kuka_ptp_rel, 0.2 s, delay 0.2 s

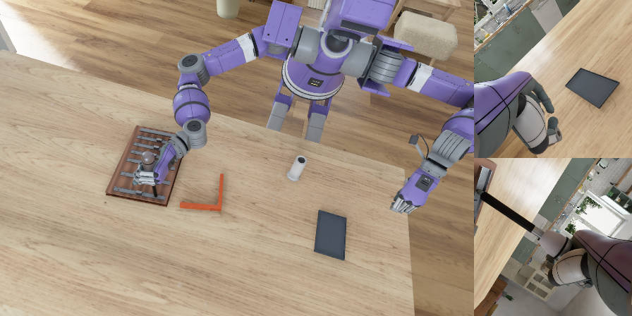R joints 85 56 -52 89 -14 -54 -7, 696 -469 166, 42 -90 -5, 90 43 -5, 0, tips 35 64 102, 20 38 68, 5 37 67, -9 34 62. L joints 147 77 -108 115 83 -56 21, 522 289 143, 0 0 -100, -94 34 0, 1, tips 17 -35 106, 19 -59 108, 6 -44 74, -10 -40 66. Torso joints 296. Base. Camera 1077 -156 902, -59 -5 -81, -26 96 13

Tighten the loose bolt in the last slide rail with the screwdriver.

R: PTP_REL {A1 -0.20, A2 -0.07, A3 0.00, A4 0.01, A5 -0.24, A6 -0.04, A7 0.20}
L: GRIP(1.1)
